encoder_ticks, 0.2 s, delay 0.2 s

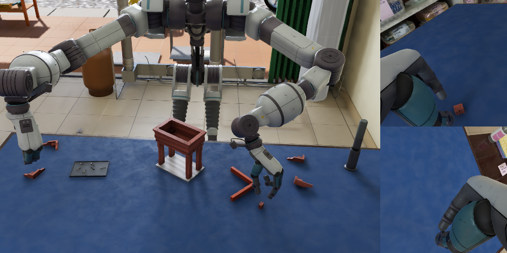R joints 105 38 -53 51 62 -92 -32, 905 -484 1032, -28 -36 -89, 76 48 -43, 0, tips 21 46 153, 25 71 155, 8 55 93. L joints 102 48 -96 101 38 -88 130, 790 297 817, 21 -6 -97, -42 -91 -3, 12, tips 21 -35 153, 23 -82 155, 9 -54 93. Torso joints 439. Base. Camera 1868 103 1803, -83 -6 -55, -7 100 0
3245,2483,1442,2623,2755,998,1685,0,21,46,153,25,71,155,8,55,93,3209,2595,956,3197,2477,1050,3532,12,21,-35,153,23,-82,155,9,-54,93,439,0,0,2048

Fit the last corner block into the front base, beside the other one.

3245,2483,1442,2622,2755,998,1685,0,21,46,153,25,71,155,8,54,94,3205,2590,957,3189,2477,1053,3531,13,21,-35,153,23,-82,155,9,-54,93,439,0,0,2048
